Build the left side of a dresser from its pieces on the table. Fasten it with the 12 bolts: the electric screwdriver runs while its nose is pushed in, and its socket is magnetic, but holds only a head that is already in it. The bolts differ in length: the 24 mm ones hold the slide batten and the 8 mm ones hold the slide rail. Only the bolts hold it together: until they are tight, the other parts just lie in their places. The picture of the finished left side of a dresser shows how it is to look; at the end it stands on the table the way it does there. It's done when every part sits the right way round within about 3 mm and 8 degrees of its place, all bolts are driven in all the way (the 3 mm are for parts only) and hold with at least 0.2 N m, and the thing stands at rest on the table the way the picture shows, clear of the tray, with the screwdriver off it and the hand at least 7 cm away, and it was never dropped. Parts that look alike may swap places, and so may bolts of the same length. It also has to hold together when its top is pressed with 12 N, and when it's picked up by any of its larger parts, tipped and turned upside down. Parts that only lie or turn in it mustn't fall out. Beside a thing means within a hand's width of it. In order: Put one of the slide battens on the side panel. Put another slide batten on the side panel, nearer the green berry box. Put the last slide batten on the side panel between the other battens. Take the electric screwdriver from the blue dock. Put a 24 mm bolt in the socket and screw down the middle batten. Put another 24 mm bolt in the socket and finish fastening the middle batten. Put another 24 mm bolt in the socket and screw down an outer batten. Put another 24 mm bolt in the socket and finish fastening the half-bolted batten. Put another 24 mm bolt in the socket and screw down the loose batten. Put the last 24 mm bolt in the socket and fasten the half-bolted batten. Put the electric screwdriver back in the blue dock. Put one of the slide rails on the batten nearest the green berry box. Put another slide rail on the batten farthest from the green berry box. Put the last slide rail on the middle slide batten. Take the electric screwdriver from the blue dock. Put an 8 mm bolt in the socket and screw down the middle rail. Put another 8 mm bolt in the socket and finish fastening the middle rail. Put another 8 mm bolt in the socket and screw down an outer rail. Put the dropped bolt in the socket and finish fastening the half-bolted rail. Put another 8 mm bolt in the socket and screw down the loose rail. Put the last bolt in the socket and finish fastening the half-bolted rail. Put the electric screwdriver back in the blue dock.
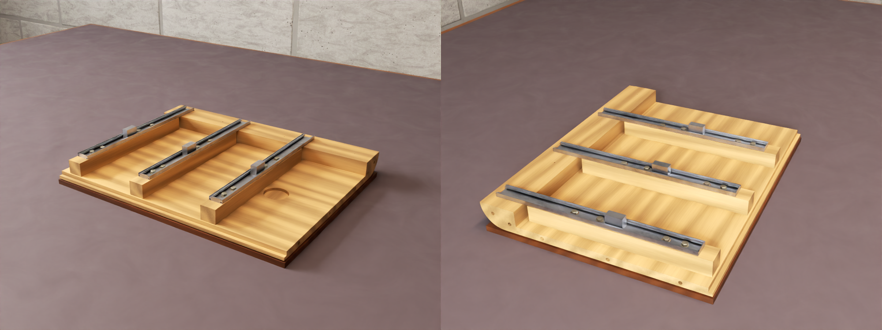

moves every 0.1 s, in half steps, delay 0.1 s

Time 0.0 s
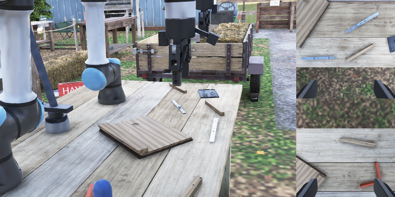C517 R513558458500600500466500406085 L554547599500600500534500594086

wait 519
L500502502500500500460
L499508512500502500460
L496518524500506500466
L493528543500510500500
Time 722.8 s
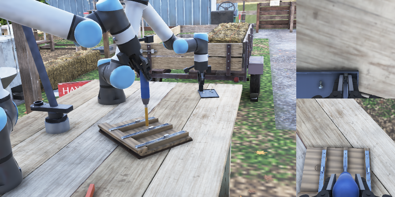C517 R490574542537590524556499417031 L567631694500600500504500600006

hold
hold
hold
hold
hold
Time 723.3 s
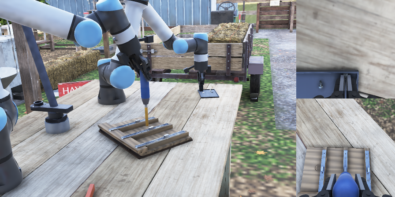C517 R490574542537590524556499417031 L567631694500600500504500600002

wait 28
R500498502
R505492510504500500500 L498500500
R511484519508500497500 L498496500
R523472537516500495500 L498484496498498502500
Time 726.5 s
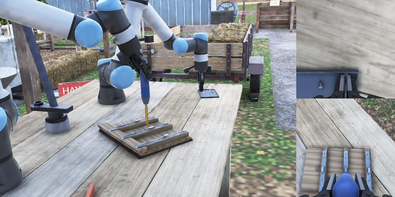C517 R490573543537590525556500417031 L567631694500600500504500600002

R532462554524500492500 L495470490496494504500
R541460569531500490500 L490460475495486508500
R550460583537498485500 L481454459491476515500
R552474589539498485500 L468456442485466521500
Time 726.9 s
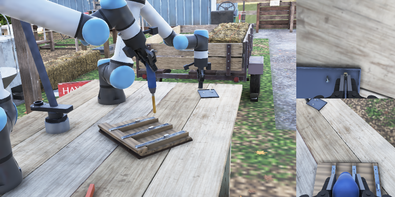C517 R497566554542582539556511418031 L566626691497600498498502600002

R552488589541500485500 L457458429482458525500
R552510591541500485500 L450464419480454527500
R551526593541500485500 L450470415478452530500
R542538587539498485500 L450478413476450532500
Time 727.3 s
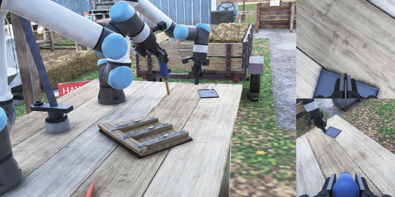C517 R509564573549564559558527423031 L557617676484597484468510594002

R536546580535498488500 L448480409476448532500
R527546566525500490500 L449486407476448530500
R522542553518500493500 L451490407476448530500
R512530535 L454496409478450530500
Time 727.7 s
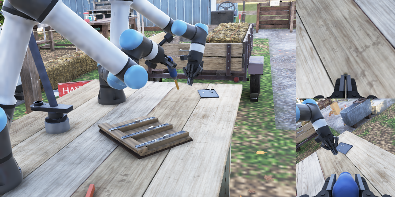C517 R518573590554544572561539431031 L545612657473588461433512573002

R507520518506500500500 L456502411478450530500
R503508508 L462508422480456525500
L470512440483466519500
R500498500 L481508461489478513500
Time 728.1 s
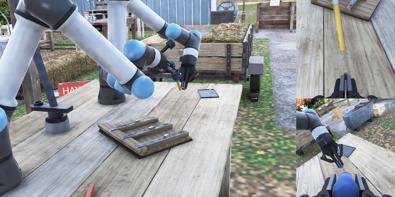C517 R520578595554540574561542433031 L536613638474575440410504544002

L490506477494488506500
L495504488498494502500
L500500496
hold
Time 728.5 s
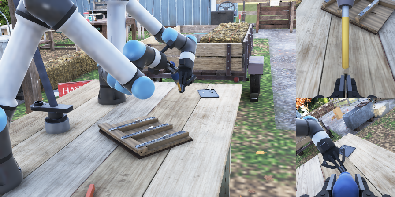C517 R520578595554540574561542433031 L533614632476571433406500533002

hold
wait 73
R500500502
R502500506
R505502508
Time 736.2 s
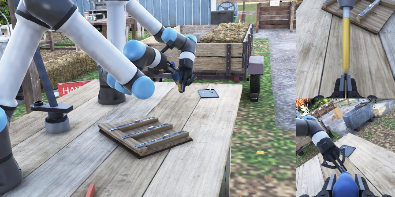C517 R520578596554540574561542433031 L533614632476571433406500533002

R503506508
R503508508502500498500
R503506508
R502506506
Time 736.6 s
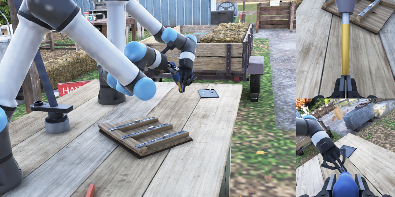C517 R521579597555539574561541433031 L533614633476571434406500533002

L500500498
R502506504
R502506506
R502506506
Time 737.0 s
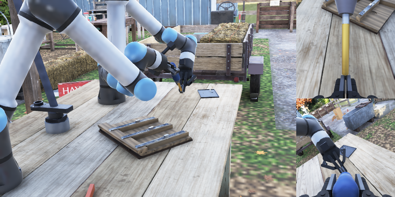C517 R521579598555539574562541433031 L533614633476571434406500533002

R502506506
R502508506
hold
R500506506
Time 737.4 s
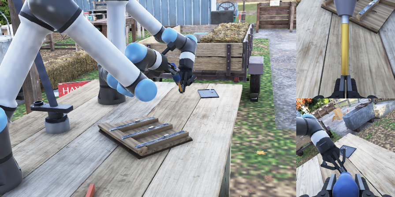C517 R521580598555539574562541433031 L533615633476572434406500534002

hold
R500504504
R500502502
R500500500
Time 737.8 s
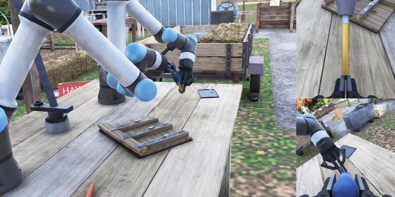C517 R521580598555539574562541433031 L533615633476571434406500534002

R500498498
R500498498
hold
hold
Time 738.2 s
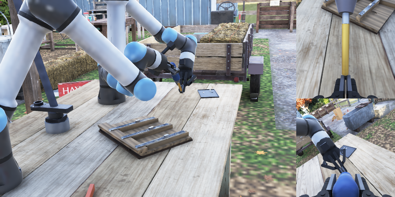C517 R521579598555539574562541433031 L533614633476571434406500533002

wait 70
L498500498498500500514
L498500498498500500508
hold
hold
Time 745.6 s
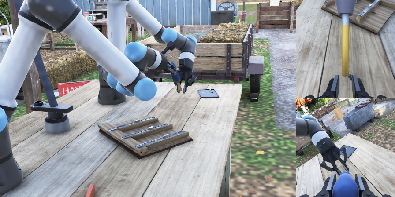C517 R521580598555539574561541433031 L533614633476570433406500533013

hold
L502496504
L507490512500498500500
R498496496500500500500 L512484523504492504500
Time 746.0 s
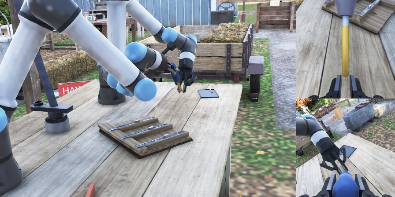C517 R521580598555539574561541433031 L533614633476570433406500533014

R495490490 L518480533506482506500
R493478480494500502500 L529480542513468509500
R492464468488500505500 L536482550517456515494
R489446453480500507500 L542486555521448517500
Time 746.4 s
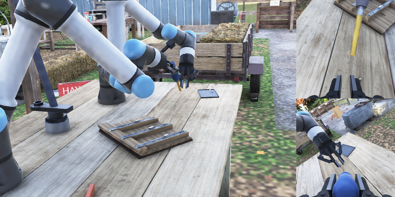C517 R520577595554542573561540432031 L538610641484574435401493515014

R486440439471500510500 L544494557521442517500
R483442427463500513500 L544498557523438518500
R478450417457500515500 L544500559525438518500
R476472411455500515500 L542504557525438518500
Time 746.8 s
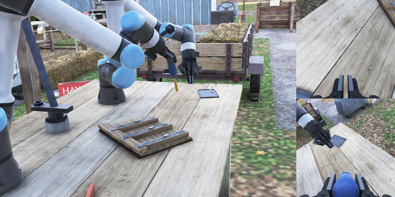C517 R516565581549562561559528424031 L548608653500583444407480470006

R475490407453502515500 L540508557525438518500
R476516413455502515500 L542514557525438518500
R481532423459500515500 L542518555525438518500
R486542443467500512500 L542522555525438518500
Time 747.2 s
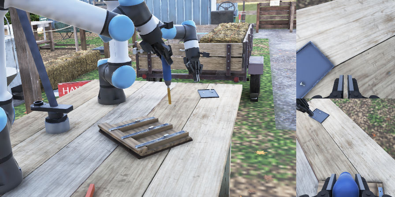C517 R511565562541584536556508418031 L557610666509592463434478428006

R489542463478500508500 L542524555525440516500
R495534480488502503500 L542528559525438518500
R500522494 L540528557525440518500
L538528551523446516500
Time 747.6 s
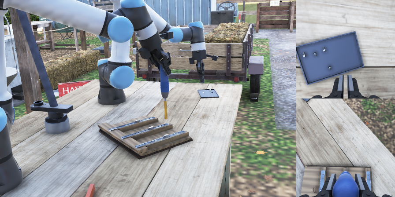C517 R509573554537590524556499417031 L566616679507598484477486404006

R500502500 L533526544521452513500
L524520532515464509500
L515512519510478505500
L507506508506490504500
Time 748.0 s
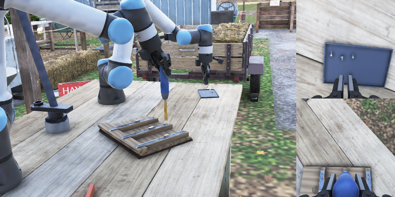C517 R509574554537590524556499417031 L573621687500600499510499401006

L504502502
hold
L500500500
hold
hold
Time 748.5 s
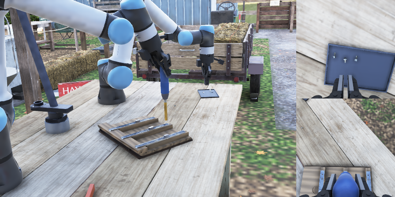C517 R509574554537590524556499417031 L573621688500600500511500401006

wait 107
R498500500
R494504496
R492506495
R494508496
R498510498
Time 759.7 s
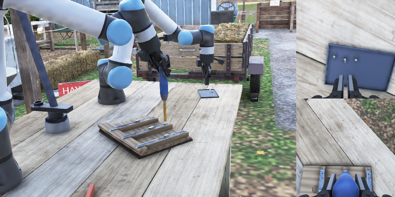C517 R507575554537590524556499417031 L573621688500600500511500401006

R500510500
R500510500
R500508500
R500508500
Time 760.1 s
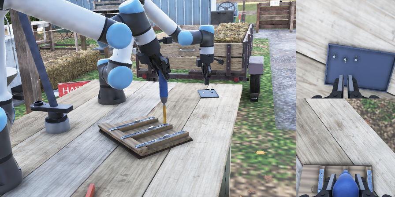C517 R507577554537590524556499417031 L573621688500600500511500401006

R500510500
R500510500
R500508500
R500510500
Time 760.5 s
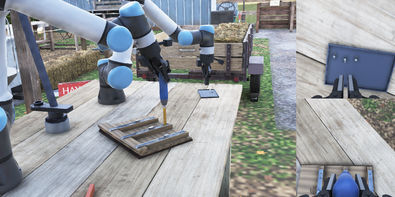C517 R507579554537590524556499417031 L573621688500600500511500401006

R500508500
hold
hold
hold
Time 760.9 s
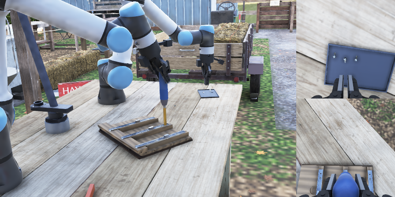C517 R507580554537590524556499417031 L573621688500600500511500401006

hold
R500506500498500502500
hold
hold
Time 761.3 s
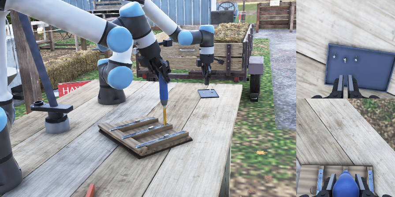C517 R507580554537590524556499417031 L573621688500600500511500401006

hold
R498508498
R498510498
hold
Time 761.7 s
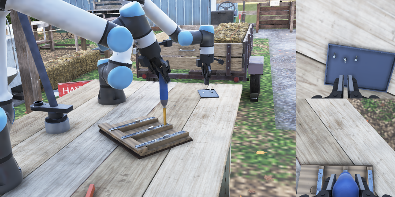C517 R507580554537590524556499417031 L573621688500600500511500401006

R500508500500500500500
hold
hold
hold
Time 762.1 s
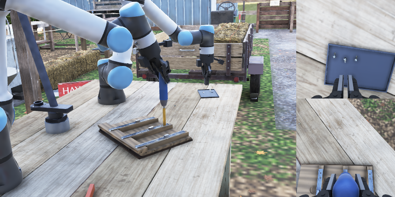C517 R507580554537590524556499417031 L573621688500600500511500401006

hold
R500510500
hold
hold
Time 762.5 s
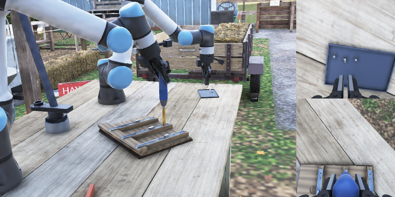C517 R507580554537590524556499417031 L573621688500600500511500401006

R500508500
hold
R500512500
R500508500
